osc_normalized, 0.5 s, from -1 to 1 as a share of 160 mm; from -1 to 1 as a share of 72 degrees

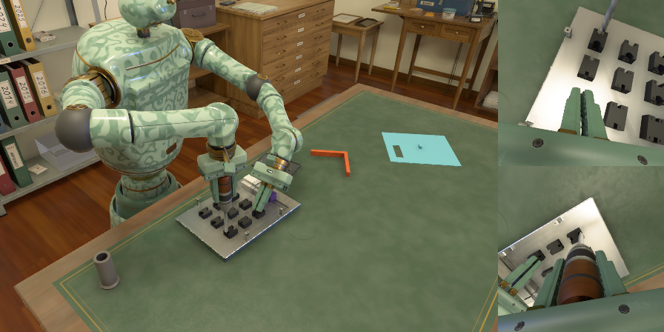R 526 -254 165, 1 -1 -100, -57 -82 0, 38. L 565 -136 47, -12 -68 -73, -98 18 -1, 4. Base. Camera 930 -903 775, -38 73 -57, 89 45 -1

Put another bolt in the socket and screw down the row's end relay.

[0.007, -0.002, -0.042, 0.000, 0.000, 0.000, 0.50, 0.000, 0.000, 0.000, 0.000, 0.000, 0.000, 0.87, 0.000, 0.000, 0.000]
